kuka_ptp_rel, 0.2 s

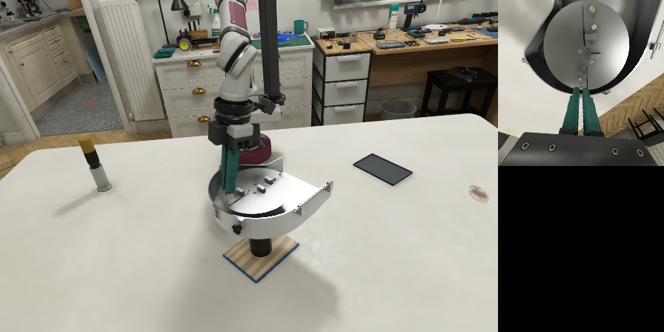R joints -3 31 79 -33 76 43, 480 -22 228, 12 -18 -98, 84 54 0, 6. Camera 993 50 613, -83 -4 -56, 1 100 -9

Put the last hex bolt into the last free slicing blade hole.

PTP_REL {A1 0.01, A2 0.27, A3 0.29, A4 0.18, A5 -0.68, A6 0.36}
GRIP(0.0)
